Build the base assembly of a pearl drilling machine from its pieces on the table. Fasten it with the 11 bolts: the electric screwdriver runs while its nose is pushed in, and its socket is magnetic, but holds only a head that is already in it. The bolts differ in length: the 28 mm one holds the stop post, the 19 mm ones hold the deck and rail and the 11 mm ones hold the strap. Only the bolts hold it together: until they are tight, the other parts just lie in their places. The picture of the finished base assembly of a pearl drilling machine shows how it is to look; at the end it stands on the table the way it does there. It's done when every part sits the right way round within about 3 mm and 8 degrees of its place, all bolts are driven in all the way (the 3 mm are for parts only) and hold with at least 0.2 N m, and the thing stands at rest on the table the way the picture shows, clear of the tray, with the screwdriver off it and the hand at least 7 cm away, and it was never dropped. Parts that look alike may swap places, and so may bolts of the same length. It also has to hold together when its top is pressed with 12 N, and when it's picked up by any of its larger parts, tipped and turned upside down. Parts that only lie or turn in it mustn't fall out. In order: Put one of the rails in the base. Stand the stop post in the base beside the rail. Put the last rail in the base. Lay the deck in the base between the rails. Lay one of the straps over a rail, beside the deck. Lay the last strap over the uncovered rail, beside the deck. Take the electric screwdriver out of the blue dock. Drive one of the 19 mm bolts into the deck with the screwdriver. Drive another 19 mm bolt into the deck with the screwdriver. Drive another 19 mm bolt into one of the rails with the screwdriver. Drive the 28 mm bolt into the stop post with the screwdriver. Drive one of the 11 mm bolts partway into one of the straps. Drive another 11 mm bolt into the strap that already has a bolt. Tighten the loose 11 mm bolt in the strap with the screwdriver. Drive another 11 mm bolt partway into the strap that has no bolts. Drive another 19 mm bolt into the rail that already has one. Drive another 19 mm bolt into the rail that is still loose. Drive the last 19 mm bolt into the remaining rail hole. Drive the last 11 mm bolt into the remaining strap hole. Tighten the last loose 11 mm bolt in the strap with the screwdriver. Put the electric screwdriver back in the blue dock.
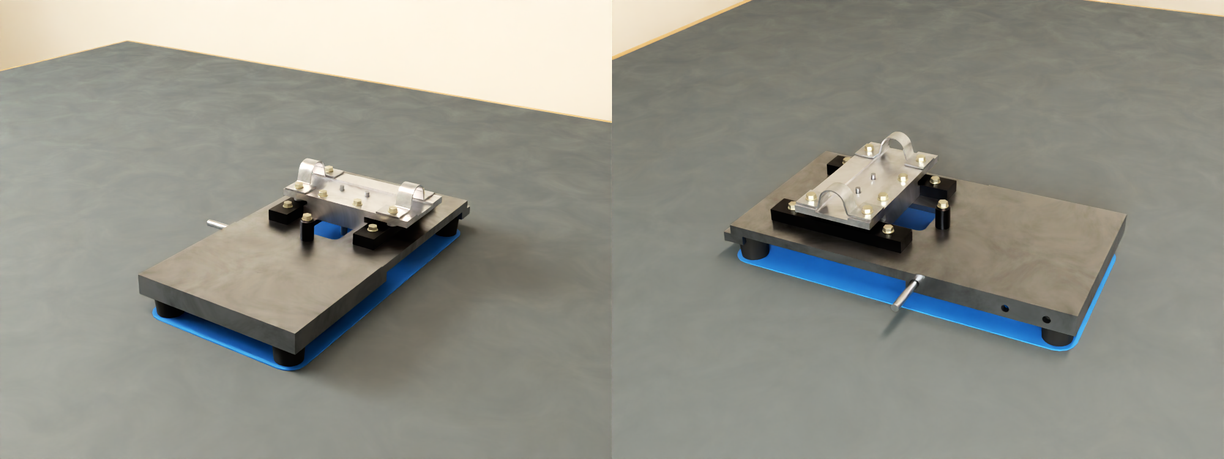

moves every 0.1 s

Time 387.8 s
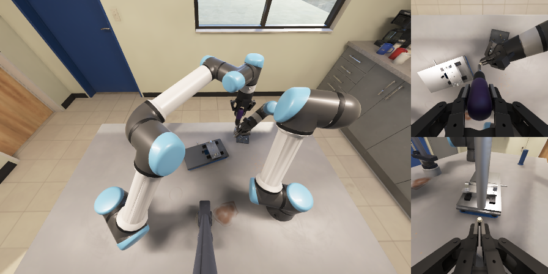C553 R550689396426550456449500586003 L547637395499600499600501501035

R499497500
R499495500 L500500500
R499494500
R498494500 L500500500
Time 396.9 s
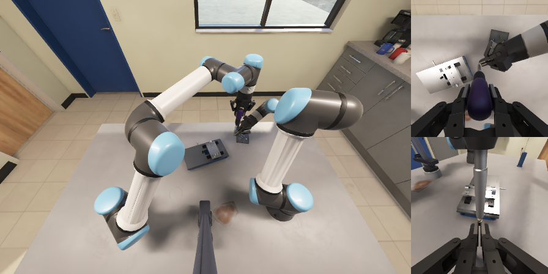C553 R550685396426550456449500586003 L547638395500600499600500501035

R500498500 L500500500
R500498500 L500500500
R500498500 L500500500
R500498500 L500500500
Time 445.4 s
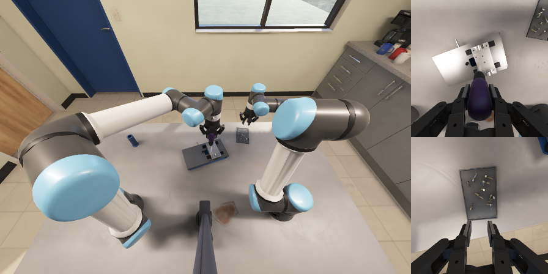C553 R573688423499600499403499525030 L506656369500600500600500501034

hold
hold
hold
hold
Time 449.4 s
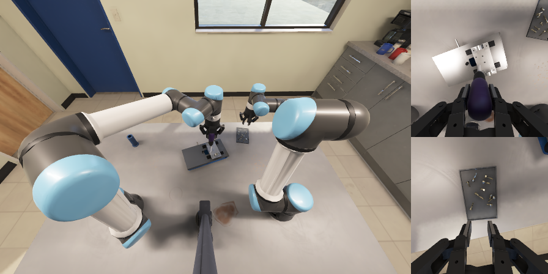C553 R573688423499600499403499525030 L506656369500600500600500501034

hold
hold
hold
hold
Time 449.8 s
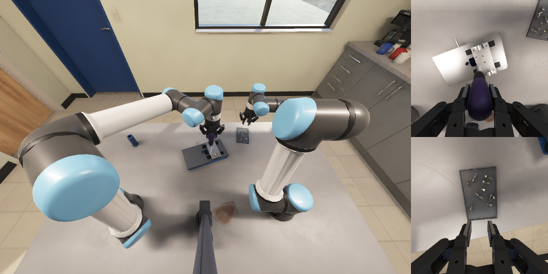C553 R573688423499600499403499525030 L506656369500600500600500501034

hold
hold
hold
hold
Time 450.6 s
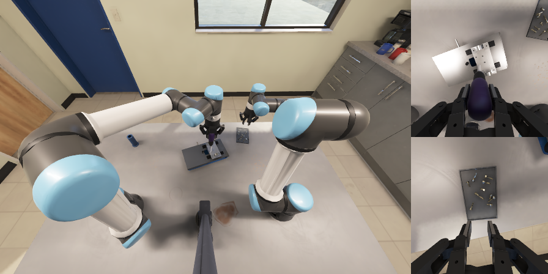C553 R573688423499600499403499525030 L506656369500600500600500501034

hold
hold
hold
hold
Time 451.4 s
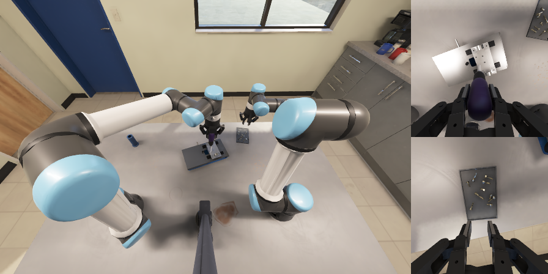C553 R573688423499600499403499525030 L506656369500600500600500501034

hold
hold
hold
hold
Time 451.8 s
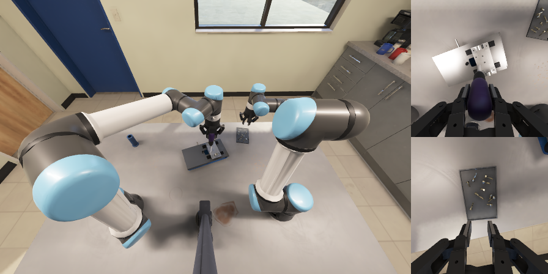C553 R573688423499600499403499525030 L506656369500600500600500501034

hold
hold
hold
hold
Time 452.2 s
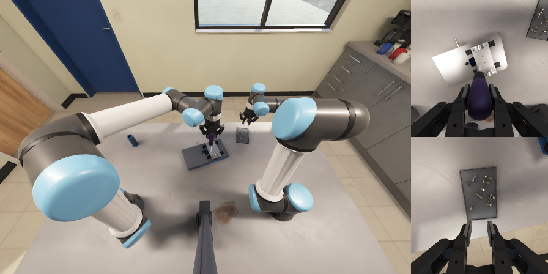C553 R573688423499600499403499525030 L506656369500600500600500501034

hold
hold
hold
hold
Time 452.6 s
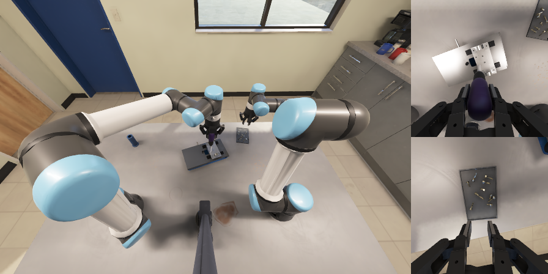C553 R573688423499600499403499525030 L506656369500600500600500501034

hold
hold
hold
hold
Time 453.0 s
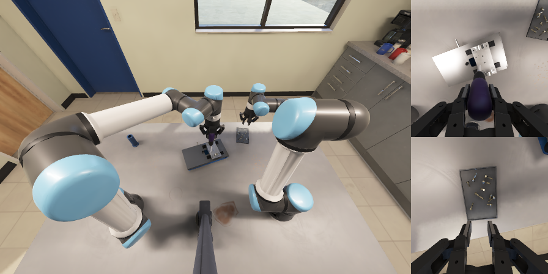C553 R573688423499600499403499525030 L506656369500600500600500501034

hold
hold
hold
hold
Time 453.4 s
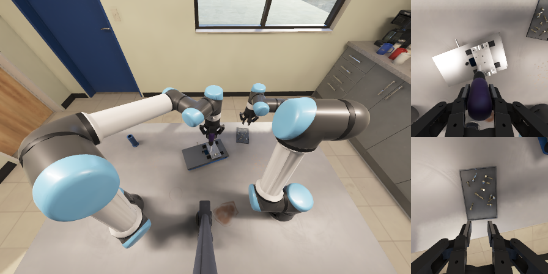C553 R573688423499600499403499525030 L506656369500600500600500501034

hold
hold
hold
hold
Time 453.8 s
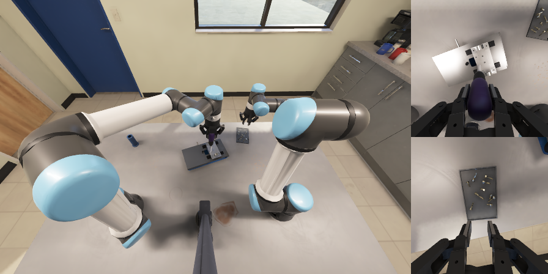C553 R573688423499600499403499525030 L506656369500600500600500501034

hold
hold
hold
hold
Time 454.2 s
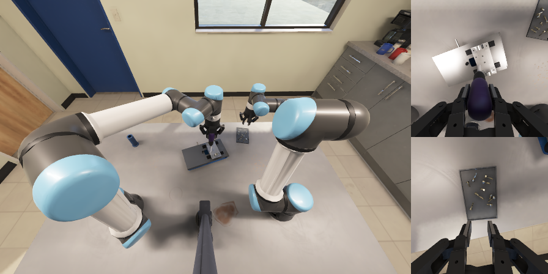C553 R573688423499600499403499525030 L506656369500600500600500501034

hold
hold
hold
hold
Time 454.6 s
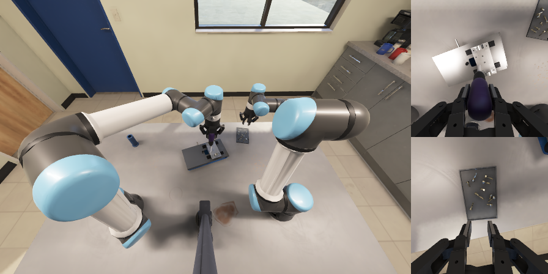C553 R573688423499600499403499525030 L506656369500600500600500501034

hold
hold
hold
hold
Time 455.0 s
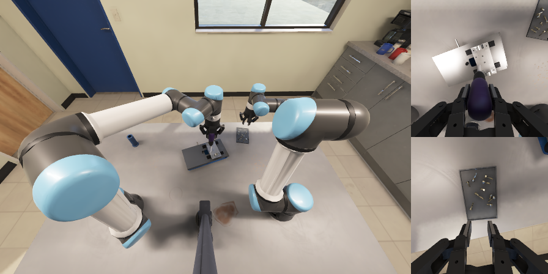C553 R573688423499600499403499525030 L506656369500600500600500501034

hold
hold
hold
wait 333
R500501500500497500479 L500503499
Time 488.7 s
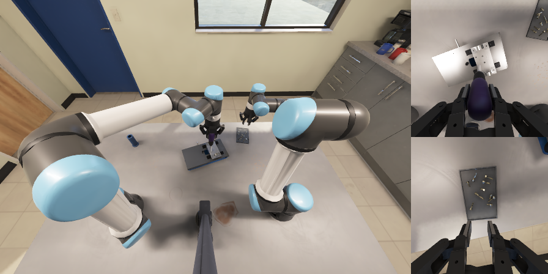C553 R573688423499600499403499525030 L506656369500600500600500501034

R501503499500488500500 L500499499
R501504498500477500500 L500494500
R502505498501470500500 L500490500
R502505498501466500500 L500484500
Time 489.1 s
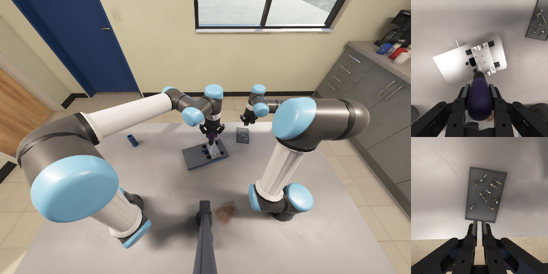C553 R574690423499600499400499495008 L506654369500600500600500501034

R502506498500464500500 L500481500
R502506498500464500500 L500483500
R502506497500464500500 L500490500
R501506497500464499500
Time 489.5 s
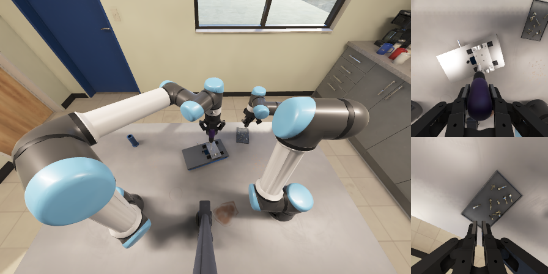C553 R575692422499600499418499443008 L506648369500600500600500501034

R501506498500464499500
R501505498500464500500
R502505498500464500500
R502506498500465500500
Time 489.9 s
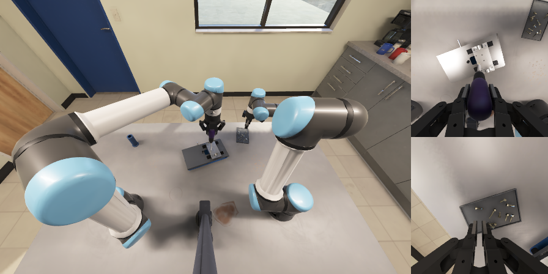C553 R575695421500600499461499408008 L506648369500600500600500501034

R502506497500464500500
R501506497500464500500
R501506498500464500500
R502506498500465500500
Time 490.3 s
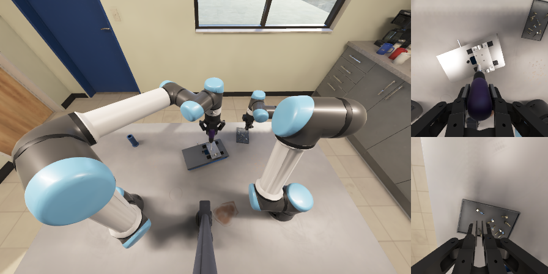C553 R576697420500600499515499401008 L506648369500600500600500501034

R502506497500465500500
R502506497500464500500
R502506498500464500500
R502507498500467500500
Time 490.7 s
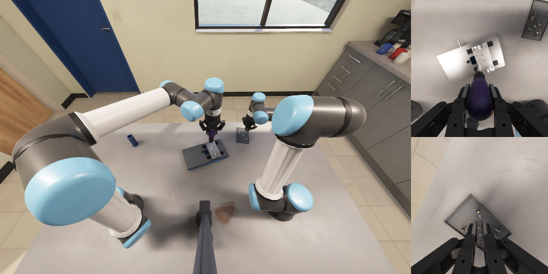C553 R577700419500600499565499424008 L506648369500600500600500501034

R501512498500477500500
R500515499500486500500
R500511500500493500500
hold
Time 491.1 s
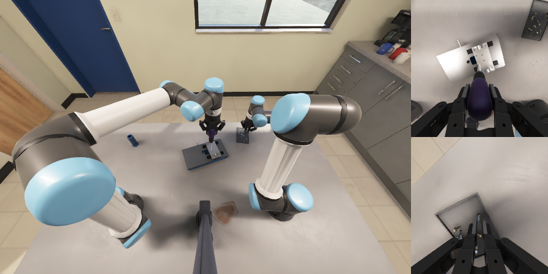C553 R577705418500600499582499442008 L506648369500600500600500501034

hold
hold
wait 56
R500501500
R500504500500499500500
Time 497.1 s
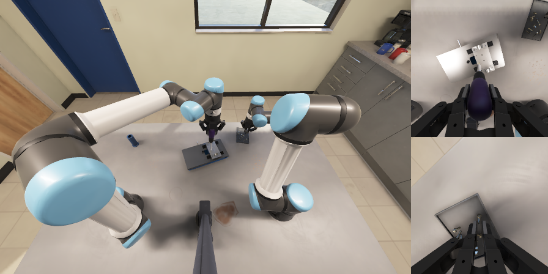C553 R577706418500600499582499442008 L506648369500600500600500501034

R500507500500498500500
R501507500
R501505501
R500503501
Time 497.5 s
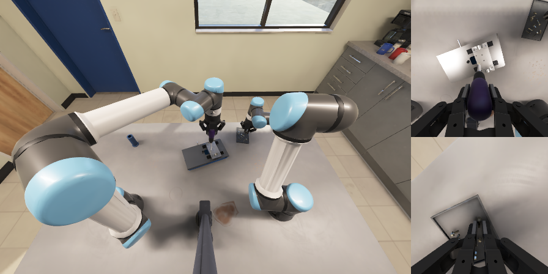C553 R577708418500600499583499444008 L506648369500600500600500501034

R500502500
R500502499
R500503500
hold
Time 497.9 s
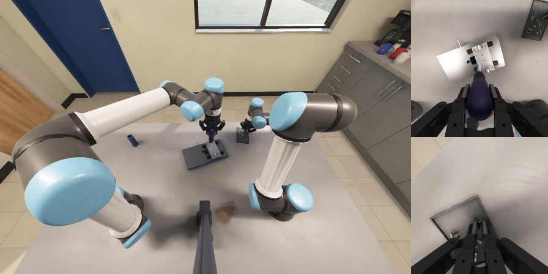C553 R577709418500600499583499444008 L506648369500600500600500501034

R500501500
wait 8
R500500500
hold
hold
hold
hold
R500500500500500500492
hold
hold
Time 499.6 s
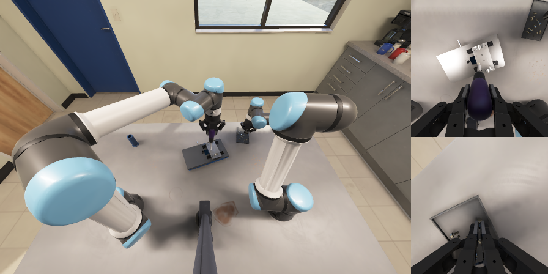C553 R577709418500600499583499444003 L506648369500600500600500501034

hold
hold
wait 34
R500498500499506502500 L507497504
R499495499496516505500 L517494511
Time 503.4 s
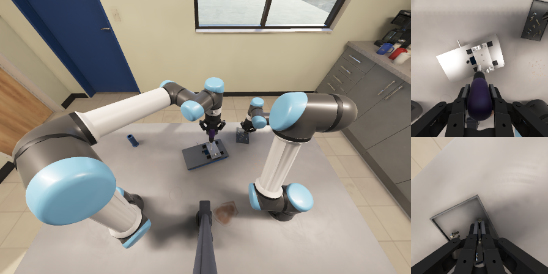C553 R577709418499600498580500441003 L507648369500600500600500501034

R499493499494524508500 L526492517
R499491500491530509500 L533490521
R499491500489532509500 L537489523
R499491500488532509500 L538489524500500500500
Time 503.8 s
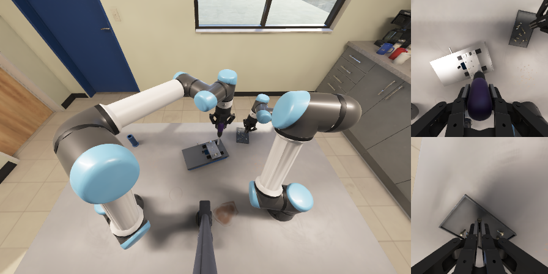C553 R577705418485598490548498412003 L521643378500600500600500501034

R498492498487531508500 L538489524
R497492497485531507500 L538489524
R496493496483531506500 L537489523
R495495495482530505500 L535491522
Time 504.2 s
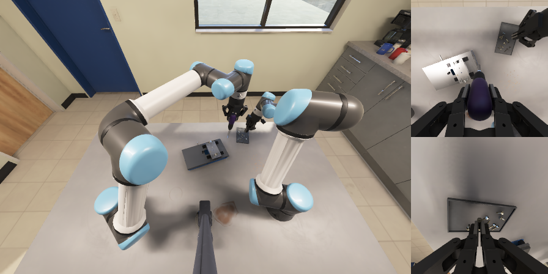C553 R575701417468593480504480402003 L538639389499600500600501501034

R494495494481529504500 L530494519
R494495494480529504500 L521499514
R494495494479527503500 L511501508
R495495495478527502500
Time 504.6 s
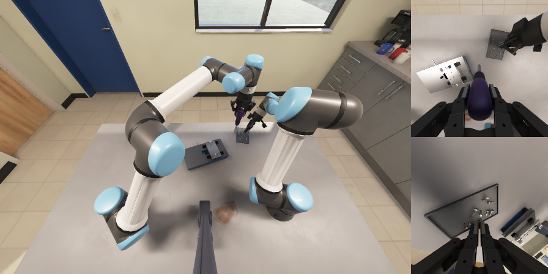C553 R573699414453583471465452420003 L547638395499600500600501501034

R494495494476526502500 L501499500
R494495494475525501500
R494496494474524500500
R495495494474523500500
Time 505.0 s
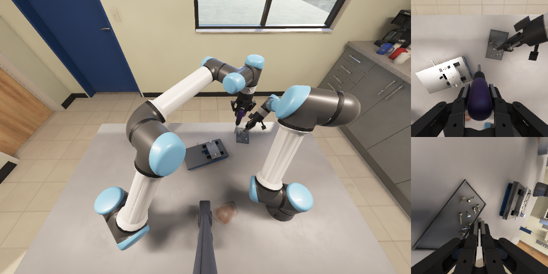C553 R570697412440571463441429461003 L548638395500600500600500501034

R494495494472522500500
R494495493471520499500
R494495494471518498500
R494495494470517498500
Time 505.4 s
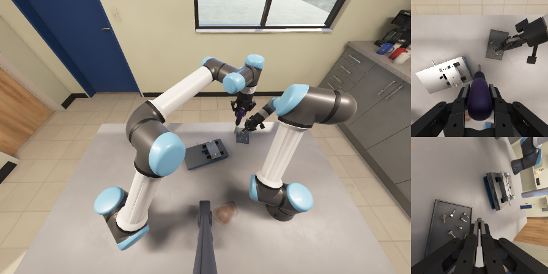C553 R568695409429555457434426514003 L548638395500600500600500501034

R494495494469516497500
R495495494469515497500
R495495494468514497500
R495496494467512496500
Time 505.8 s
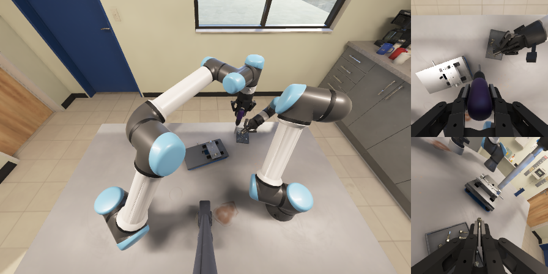C553 R565692406420537453440448560003 L547638395500600500600500501034

R493495494467510496500
R491494493467508496500
R483494487470507496500
R472494481476505497500
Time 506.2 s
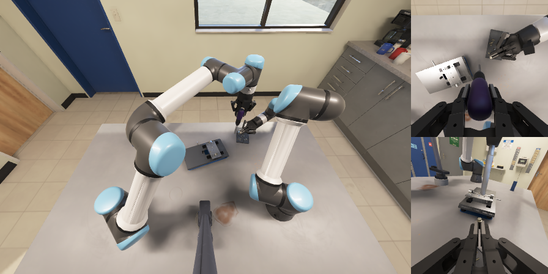C553 R560690402416519450447488584003 L547638395500600500600500501034

R469496479485503498500
R475498483
R485499491
R494499496
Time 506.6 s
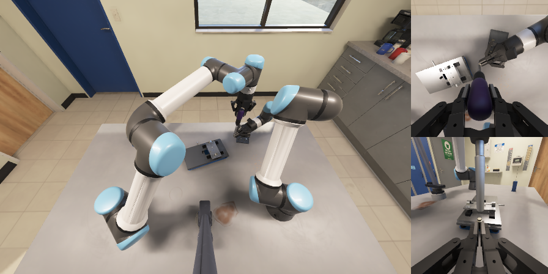C553 R549688395415514450449501586003 L548638395500600500600500501034

hold
R500500500500500500500
hold
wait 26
L500499500500496500500
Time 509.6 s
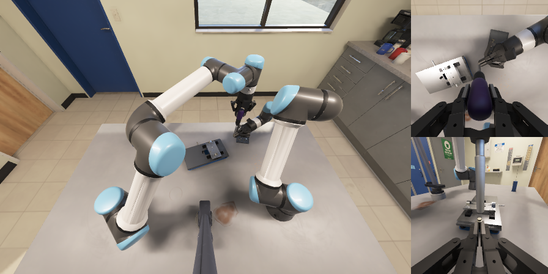C553 R549688395415514450449501586003 L547638395500600500600500502034

R500497501 L500500500500486500500
R500495502 L500501500500477500500
R500495502 L499501500500474500500
R500496501 L499500500500476500500
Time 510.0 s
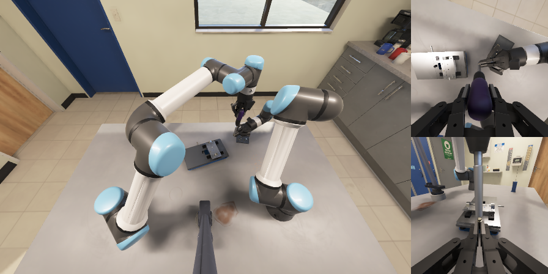C553 R549686396415514450449501586003 L547639395499600500594501535034

R500497500 L500500501500487500500
R500498500 L500501501
hold
R500498500
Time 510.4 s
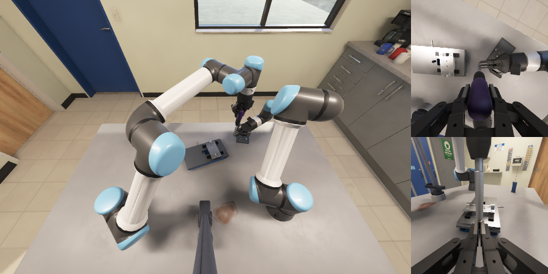C553 R549686396415514450449501586003 L547639395499600500591501542034

R500498500
R500498501
hold
L500499499500499500500
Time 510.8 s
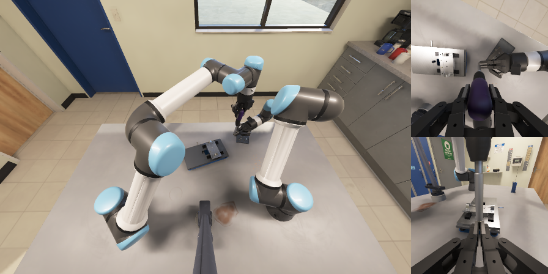C553 R549685396415514450449501586003 L547639395500600500591500542034

R499500500 L500499499500496500500
L500499500500496500500
L500499500499500500500
R500500498 L500499500499504500500
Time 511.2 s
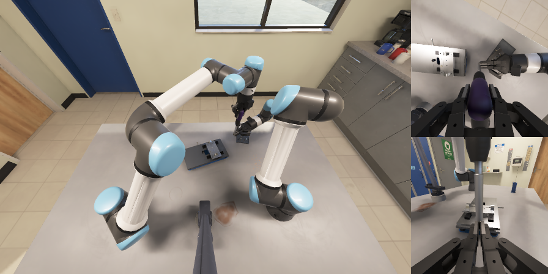C553 R549685396415514450449501586003 L547639395499600500590501544034

R501500498 L500499500500507499500
R502500500 L500498500500505499500
R502500501 L500498501500500500500
R501500502 L500498500500495501500
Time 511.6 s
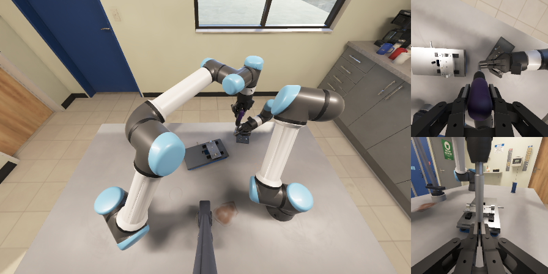C553 R550685396415514450450501586003 L547639395500600500592500540034

L499499500500492501500
R499500501 L499499499500493501500
R499500500 L499499500500500501500
R500499499 L500499500499508500500
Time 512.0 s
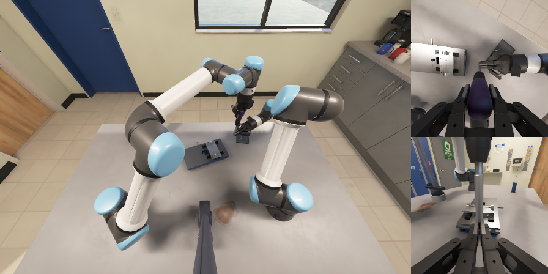C553 R549685396415514450449501586003 L547639395500600500590500544034

L500499500499513500500
R500498500 L500499500500511500500
L500499500500499501500
L500500500500489501500
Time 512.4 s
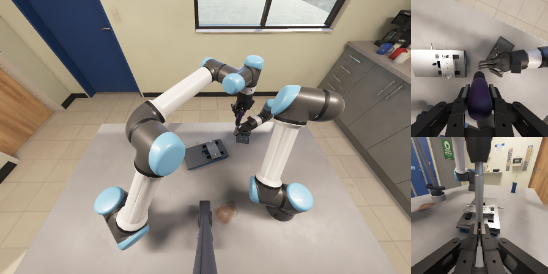C553 R549684396415514450449501586003 L547639395500600500592501538034

L500501500500487500500
L499500500500491500500
L500500500500500500500
R500500500 L500500500500506500500
